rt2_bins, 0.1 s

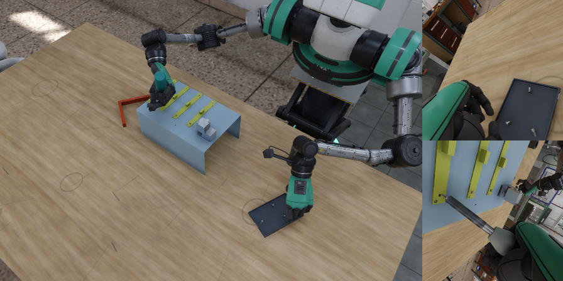R 656 -344 231, 91 9 -41, -25 90 -36, 0, tips 15 52 119, 23 44 123, 5 36 118, -9 39 72, -22 37 69. L 613 154 45, 0 0 -100, -87 -49 0, 2, tips 17 -34 106, 18 -60 108, 6 -43 74, -10 -40 66, -21 -39 59. Base. Camera 1146 260 1013, -50 -38 -78, -60 80 -1

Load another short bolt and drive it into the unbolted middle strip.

0 129 128 126 128 128 128 255 128 128 128 128 128 128 128 128 128 128 128 128 128 128 128 128 128 128 128 128 128 250 128 128 128 128 128 128 128 128 128 128 128 128 128 128 128 128 128 128
